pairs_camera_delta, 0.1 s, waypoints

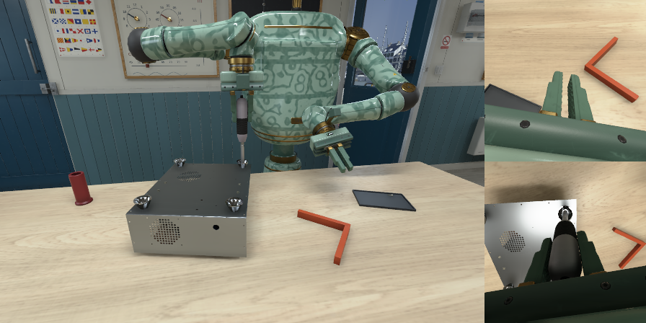R -1 -124 638, 1 94 35, 99 -5 9, 31. L 286 15 628, 20 77 -61, -96 27 3, 9. Base. Camera 364, -1 -94 -35

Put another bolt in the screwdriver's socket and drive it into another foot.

R: position x=+0 y=-11 z=-5 rotation rx=-0.1 ry=+0.0 rz=-0.1 grip=-31 | L: position x=+0 y=+1 z=+0 rotation rx=+0.0 ry=+0.0 rz=+0.2 grip=+1 | base forward=+0 left=+0 turn_left=+0.0
